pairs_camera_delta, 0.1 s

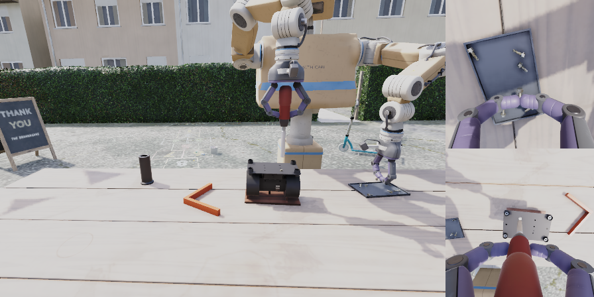R 170 -84 653, 3 96 28, -100 1 7, 23, tips 0 -21 130, 0 19 130. L 530 109 790, 3 94 35, 8 -35 93, 0, tips 0 7 129, 0 -7 129. Base. Camera 366, -2 -96 -28

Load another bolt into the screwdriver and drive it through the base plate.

R: position x=+7 y=-5 z=+0 rotation rx=+0.0 ry=+0.7 rz=-2.4 grip=-15 thumb thumb_x=+0 thumb_y=+14 thumb_z=-8 index index_x=+0 index_y=-23 index_z=-15 | L: position x=-2 y=-6 z=-2 rotation rx=+0.1 ry=-0.3 rz=+1.0 thumb thumb_x=+0 thumb_y=-10 thumb_z=-5 index index_x=+0 index_y=+20 index_z=-18 | base forward=+0 left=+0 turn_left=+0.0
